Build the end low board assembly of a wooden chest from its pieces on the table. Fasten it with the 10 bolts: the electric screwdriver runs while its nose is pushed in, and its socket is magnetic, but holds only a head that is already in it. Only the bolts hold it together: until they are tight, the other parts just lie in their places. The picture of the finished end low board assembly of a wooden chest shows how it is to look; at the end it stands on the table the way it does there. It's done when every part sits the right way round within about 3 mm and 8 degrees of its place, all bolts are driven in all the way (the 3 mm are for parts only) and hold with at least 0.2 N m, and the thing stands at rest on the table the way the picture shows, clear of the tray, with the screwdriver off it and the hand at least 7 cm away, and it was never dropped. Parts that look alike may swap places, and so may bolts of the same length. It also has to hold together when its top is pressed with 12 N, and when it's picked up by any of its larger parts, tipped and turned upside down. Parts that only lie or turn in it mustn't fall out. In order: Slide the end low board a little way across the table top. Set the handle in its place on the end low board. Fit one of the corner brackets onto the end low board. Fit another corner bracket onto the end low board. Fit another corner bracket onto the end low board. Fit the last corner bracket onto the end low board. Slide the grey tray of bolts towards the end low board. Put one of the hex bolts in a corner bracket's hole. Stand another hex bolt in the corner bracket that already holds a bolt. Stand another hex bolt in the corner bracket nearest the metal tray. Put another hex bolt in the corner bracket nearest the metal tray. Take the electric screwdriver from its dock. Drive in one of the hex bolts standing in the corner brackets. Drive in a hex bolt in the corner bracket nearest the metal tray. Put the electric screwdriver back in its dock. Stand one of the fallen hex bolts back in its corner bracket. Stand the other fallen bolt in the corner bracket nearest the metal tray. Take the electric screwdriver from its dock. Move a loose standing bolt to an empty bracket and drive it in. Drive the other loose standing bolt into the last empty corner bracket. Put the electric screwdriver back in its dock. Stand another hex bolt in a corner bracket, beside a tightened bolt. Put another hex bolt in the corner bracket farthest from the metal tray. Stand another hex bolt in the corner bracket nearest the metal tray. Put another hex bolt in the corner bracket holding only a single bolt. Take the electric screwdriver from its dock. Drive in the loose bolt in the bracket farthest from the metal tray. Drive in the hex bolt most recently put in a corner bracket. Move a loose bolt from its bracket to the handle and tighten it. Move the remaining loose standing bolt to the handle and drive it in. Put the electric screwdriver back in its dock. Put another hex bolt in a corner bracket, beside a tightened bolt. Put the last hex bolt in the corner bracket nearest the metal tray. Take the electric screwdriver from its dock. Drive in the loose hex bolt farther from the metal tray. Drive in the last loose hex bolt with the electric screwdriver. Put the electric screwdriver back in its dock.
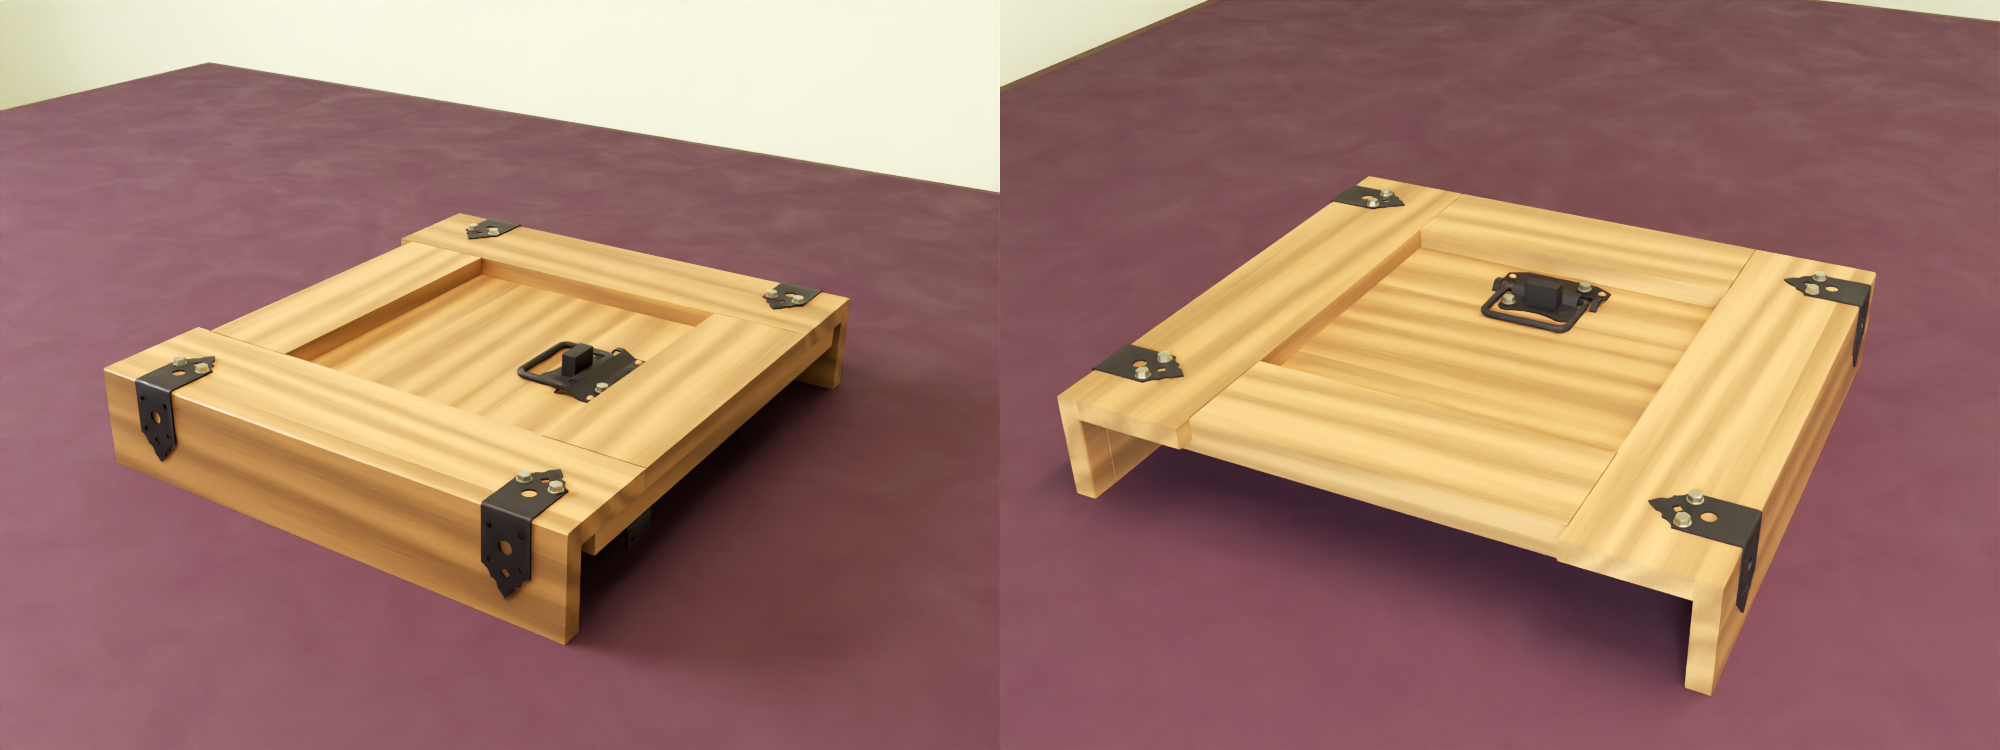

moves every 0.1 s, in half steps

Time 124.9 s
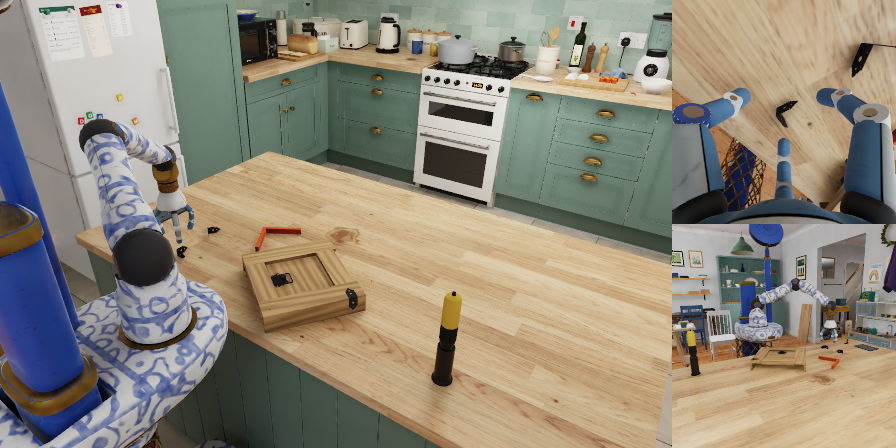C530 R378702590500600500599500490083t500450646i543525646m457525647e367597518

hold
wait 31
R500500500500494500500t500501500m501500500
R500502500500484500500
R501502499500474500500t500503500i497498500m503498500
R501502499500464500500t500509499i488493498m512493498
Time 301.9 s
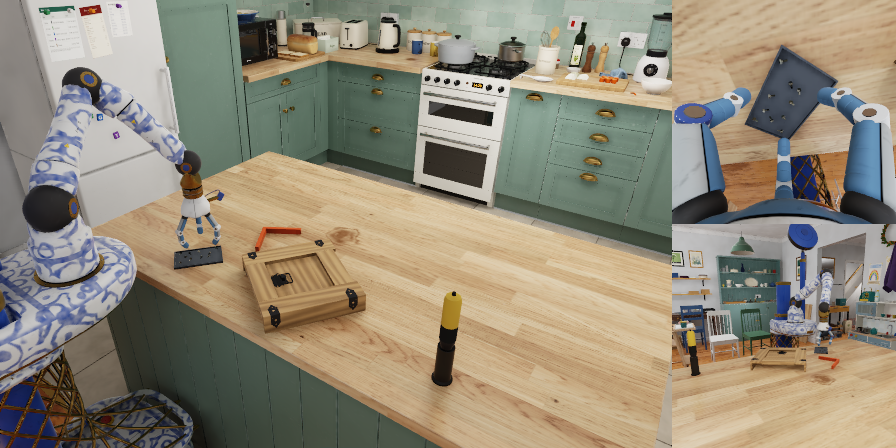C530 R395703578500600500527500404083t500450647i543525647m457524647e338579569

R500488500
R500472500
R499464499
R500466497
R501476499
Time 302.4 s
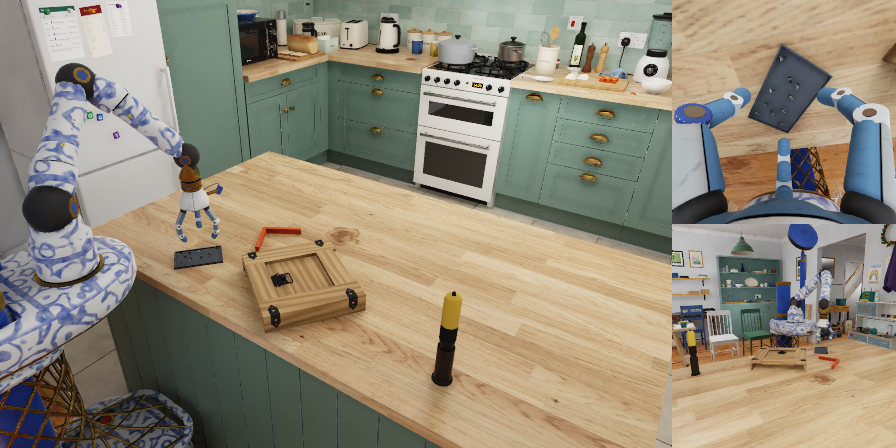C530 R395697578500600501527501404083t500450647i543525647m457524647e336575566

hold
R500498500
hold
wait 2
B500498500
B500491500
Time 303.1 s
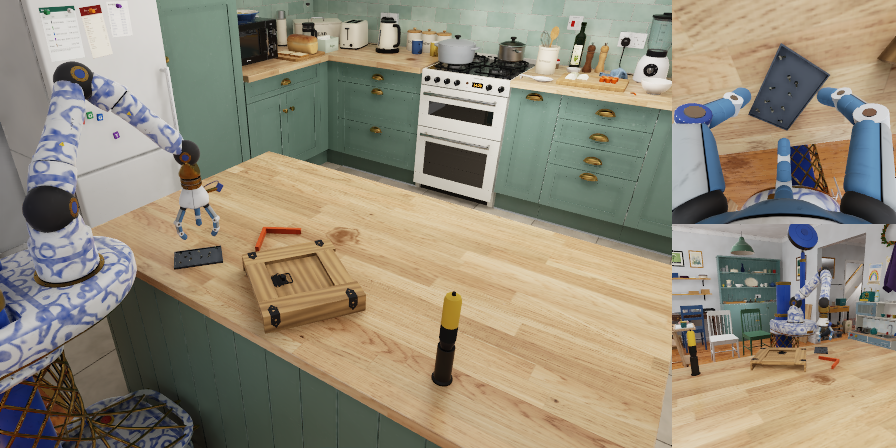C530 R396695578500600500527500404083t500450647i543525647m457524647e336575565

B500481500
B500471500
B500462500
B500455500
B500448500
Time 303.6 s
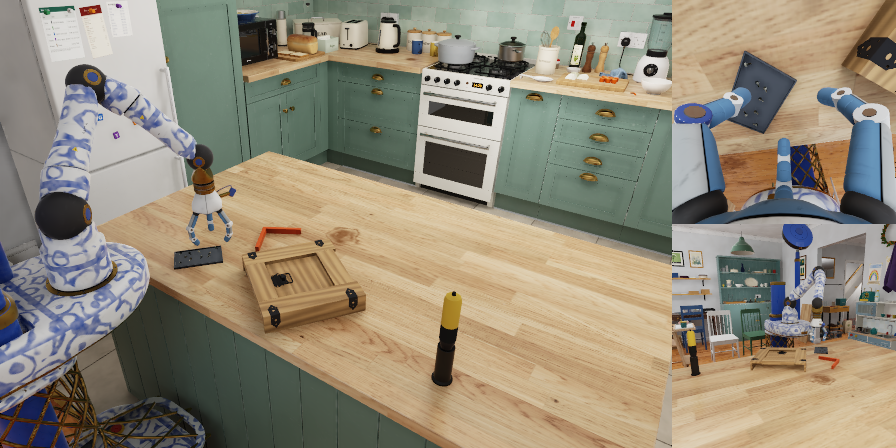C530 R409695568500600500527500404083t500450647i543525647m457524647e350575555

B500443500
B500442500
B500442500
B500443500
B500448500
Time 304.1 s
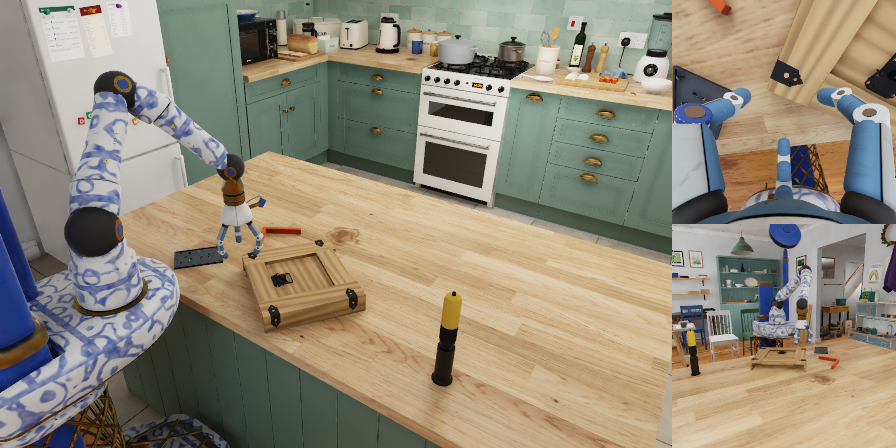C530 R434695550500600501527501404083t500450647i543525647m457524647e374575537

B500453500
B500461499
B500470500
B500481500
B500491500
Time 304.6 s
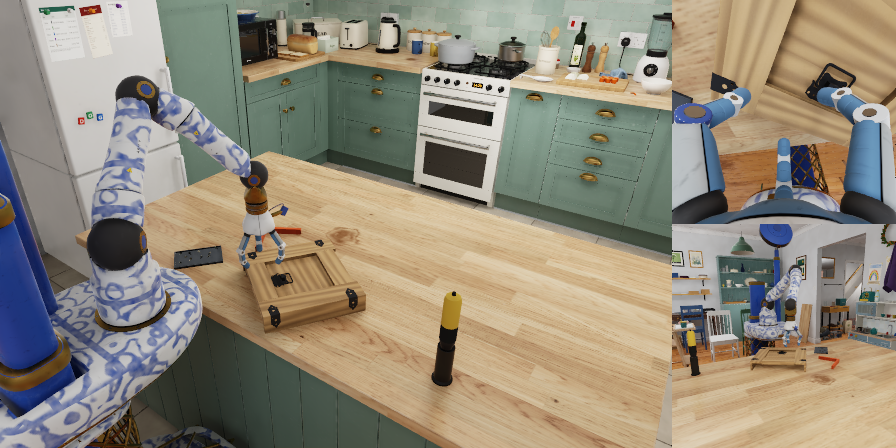C530 R449695539500600501527501404083t500450647i543525647m457524647e390575526

hold
hold
hold
hold
hold
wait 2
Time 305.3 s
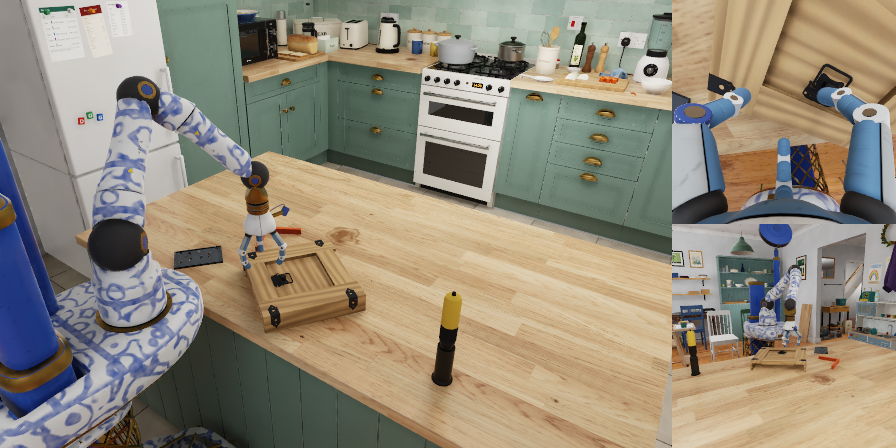C530 R450695539500600500527500404083t500450647i543525647m457524647e390575526

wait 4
Rt500496501i503502501m497502501
Rt500487502i511506502m488507502
Rt500480502i520512501m479512501
Rt500476500i524513499m476514499
Rt500480498i518510498m482510498
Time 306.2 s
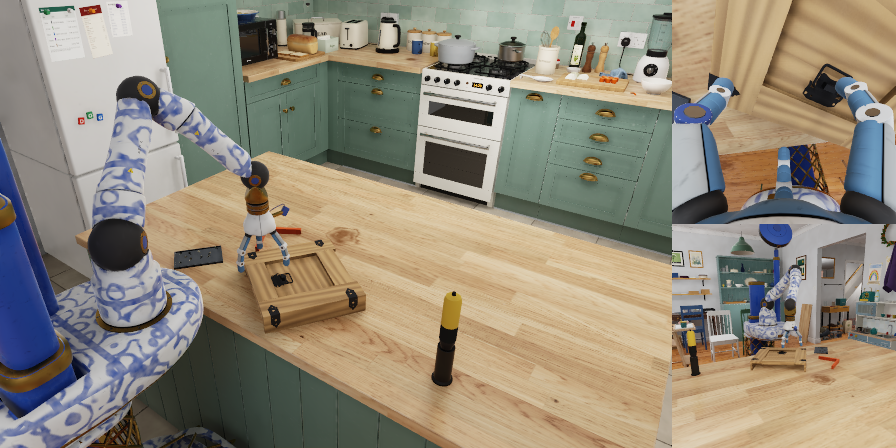C530 R450695539500600500527500404133t500426649i565537648m435537648e390575526

hold
Rm497502499
Rt500498499
hold
hold
hold
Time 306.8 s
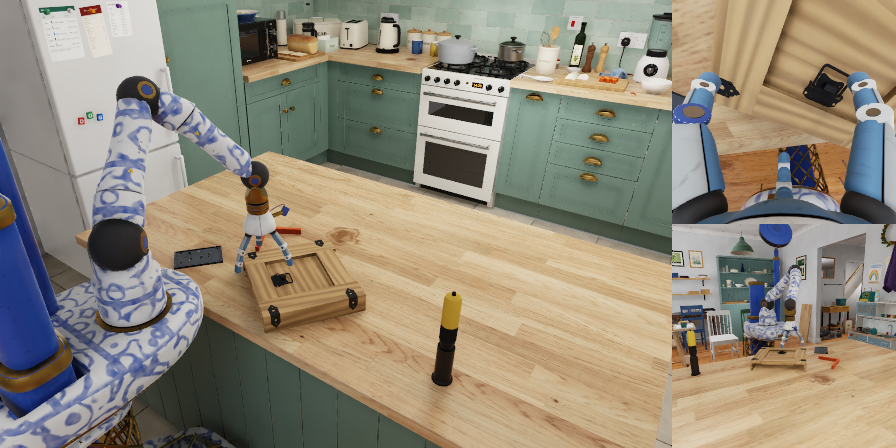C530 R450695539500600500527500404142t500418647i571541647m429541647e390575526

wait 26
Rt500503500i498499500m502499500
R493500507500490500500t500504502i495497502m505497502
R482502516500478500500t500514504i482490505m517490505
R472502526500468500500t500525504i468482505m532482505
R466500531500460500500t500530503i462478502m538478502
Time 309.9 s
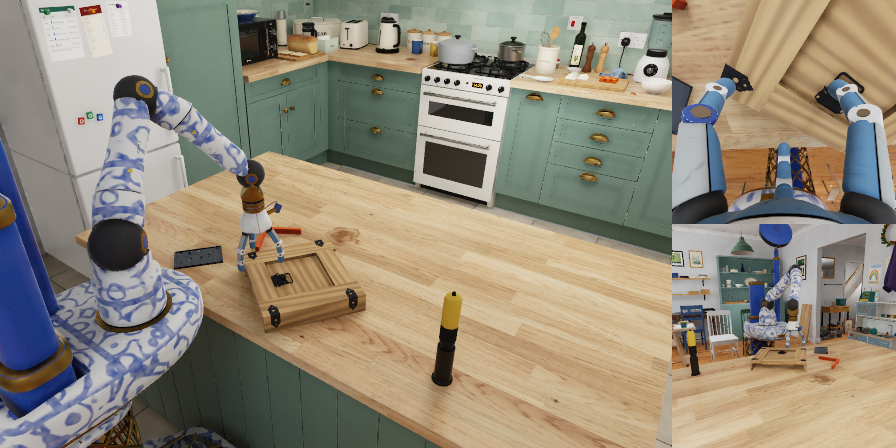C530 R446696543500600500543500410101t500437651i549528652m451528652e389574526

R459502535500452500500t500527500i465480497m536479497
R458504540500448500500t500520497i474485493m526485493
R456504541500448500500t500516494i482490488m518490488
R456504538501448501500t500477496i520511497m480512497
R456502535501448501500t500475498
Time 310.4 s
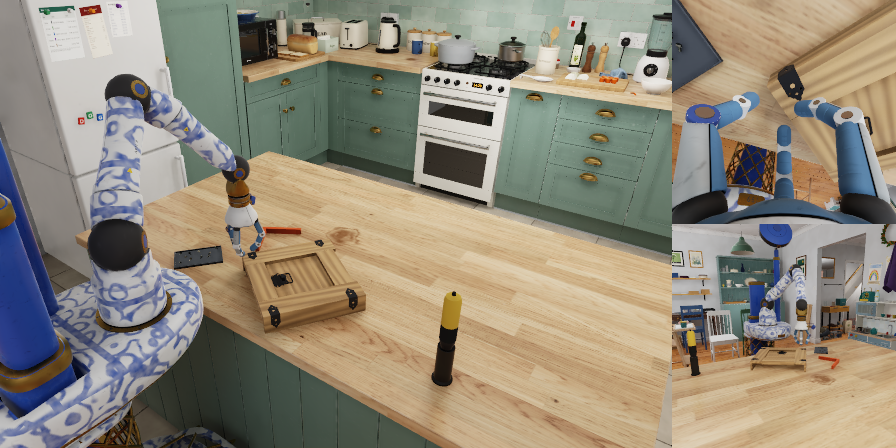C530 R436697555500600500580500440057t500451648i526515645m474515645e385573525

R456502535500450500500t500490498i511507497m488507497
R453504535500450500500t500521491i494497486m506496486
R453504535500448500500t500523492i495497497m505497497
R455504534501448501500t500514499i488493494m512493494
R455504537501448501500t500515501i481489485m519489485e486506505
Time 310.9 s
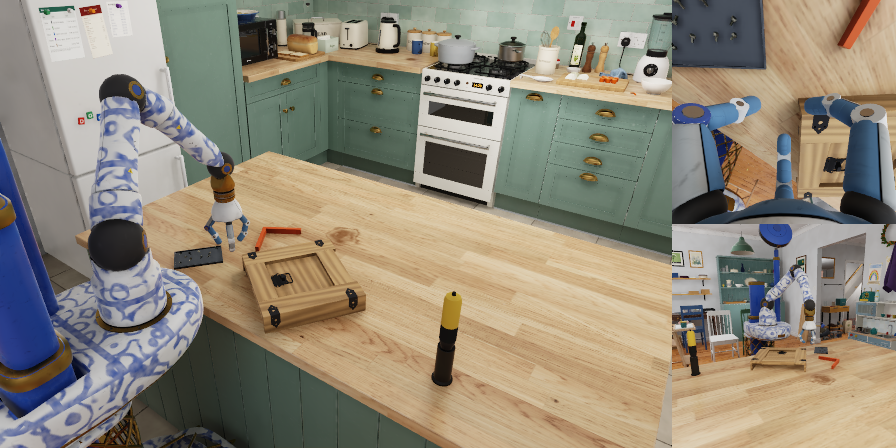C530 R424698566500600500599500484048t500464642i526515638m474515638e382573524

R456504538500448500500t500520498i474485476m526485476
R455504539500450500500t500523489i475486478m525486478
R456504538500450500500t500515484i487492492m513492492
R456504538501448501500t500506487i492496501m509496500
R462506533501450501500t500498500i504505508m496505508
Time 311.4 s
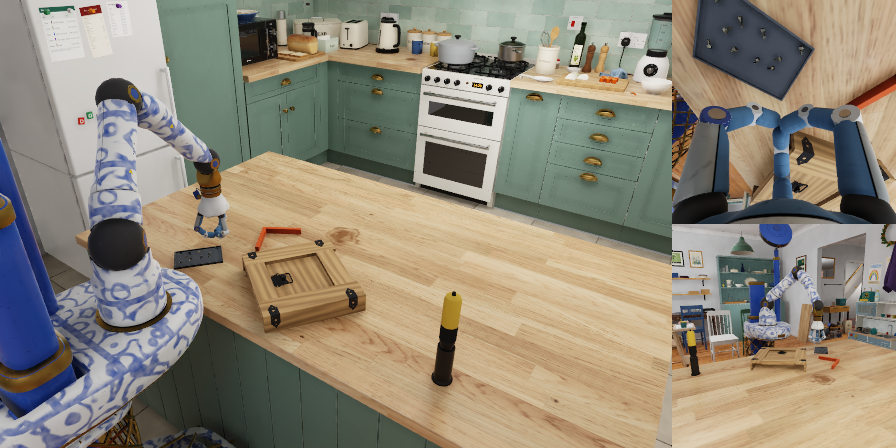C530 R413699577500600499596500528002t500487629i507500622m493501623e378576526

R474510525500456500500i506506509m494506509
R480530516500474500500i506507508m494506507
R483548514
R490550507
R499538501501500501500
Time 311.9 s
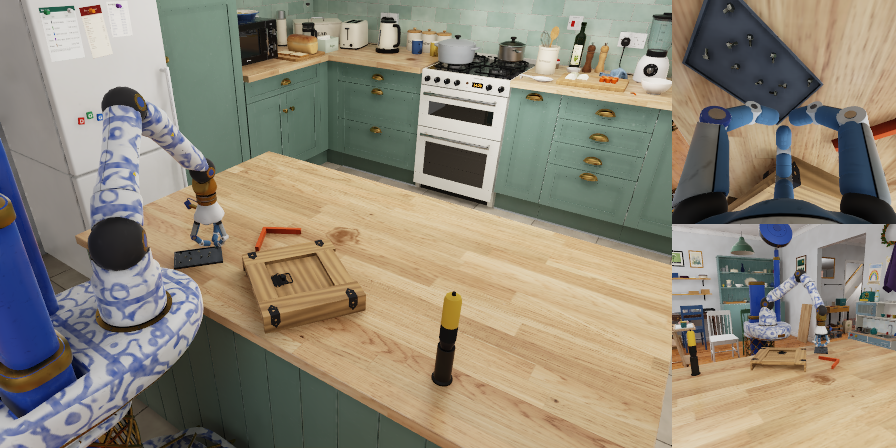C530 R407709582500600499588500547013t500485633i513508632m487507632e378582531

R501520499
hold
R500500500500500500500
hold
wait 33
R499502501
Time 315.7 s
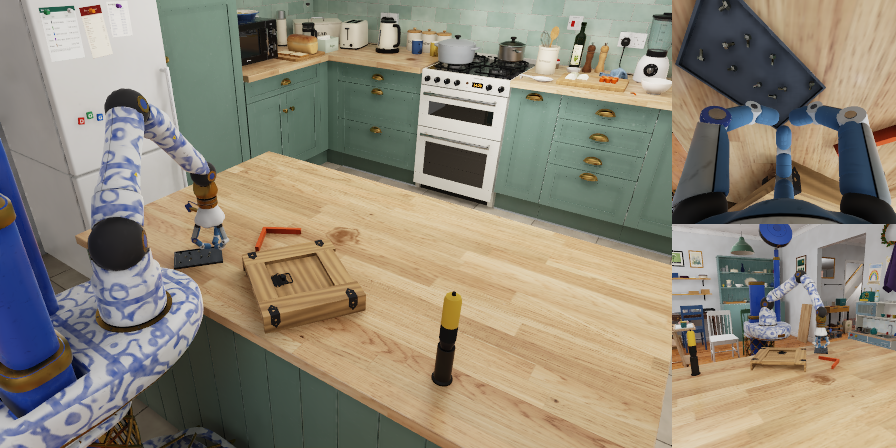C530 R407710582500600499588501547014t500485633i513508632m487507632e379583533

R491508505497498494500
R483516511495496491500
R478520515493496490500
R480518513493496490500
R484516509495498491500
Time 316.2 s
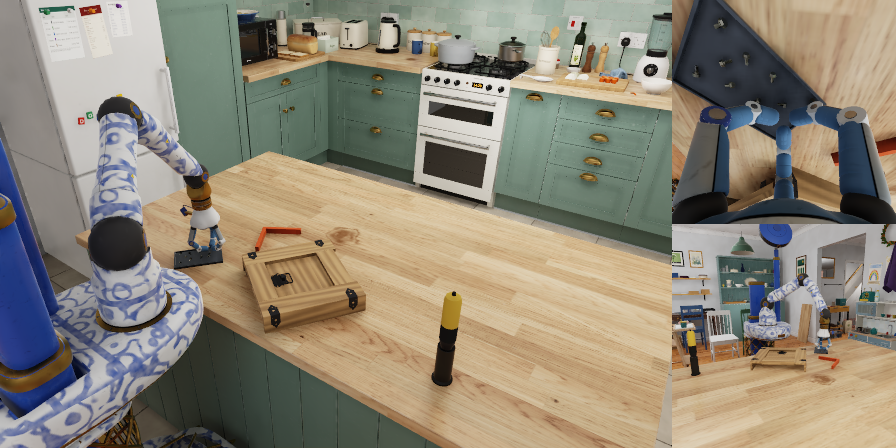C530 R404714585506600495587497550014t500485633i513508632m487507632e372589535

R491514505
R497514503499500499500
R500512500
R500506500
hold
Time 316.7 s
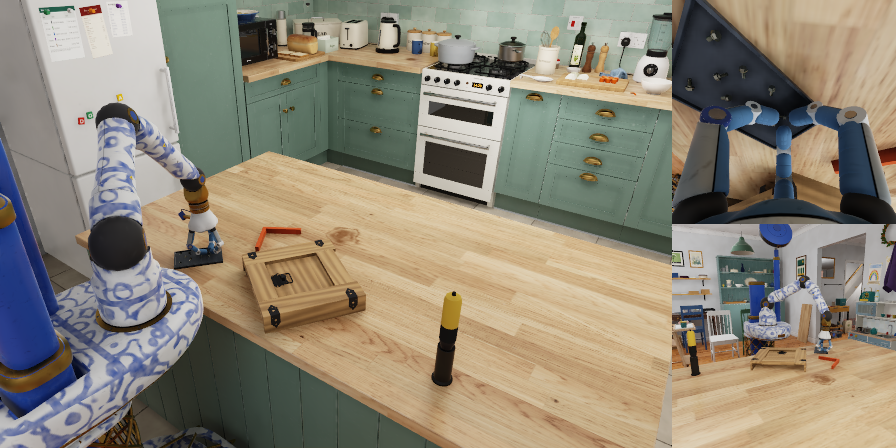C530 R403717585509599493586496550014t500485633i513508632m487507632e370593537

R500500500
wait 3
R501502499
R501504499
R500504500
R500504500
